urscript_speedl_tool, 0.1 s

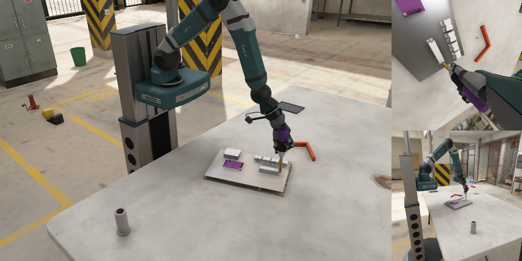R 321 655 1023, 27 51 -81, 51 64 57, 0, tips 73 91 79, 22 52 86, 5 45 73. Base. Camera 815, -2 48 88, 100 4 0

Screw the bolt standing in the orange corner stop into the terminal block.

speedl(in_tool([-0.001, 0.004, 0.006, 0.00, 0.00, 0.00]), a=5)
rq_move(255)
set_thumb([0.000, 0.000, 0.000])
set_index([0.000, 0.000, 0.000])
set_middle([0.000, 0.000, 0.000])
set_base([0.000, 0.000, 0.00])
